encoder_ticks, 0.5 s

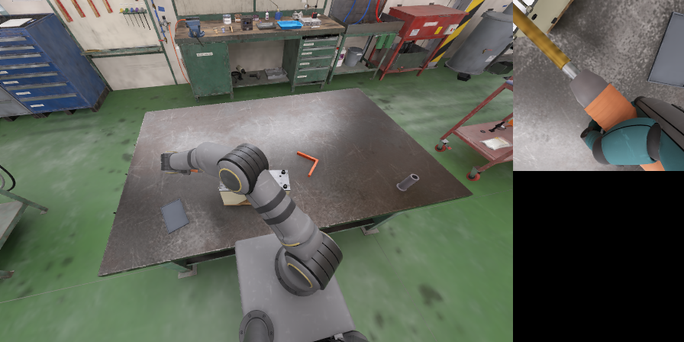R joints -35 47 15 77 -56 38 -78, 554 335 956, 93 -16 -32, -26 31 -91, 0, tips 30 55 85, 17 30 60, 5 29 59. Torso joints 585. Base. Camera 12 146 1548, 58 -12 -81, -20 -98 0
1655,2588,2218,2926,1409,2486,1156,0,30,55,85,17,30,60,5,29,59,585,0,0,2048

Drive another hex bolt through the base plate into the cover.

1653,2604,2215,2914,1406,2480,1156,0,28,58,84,18,38,47,4,39,47,585,0,0,2048
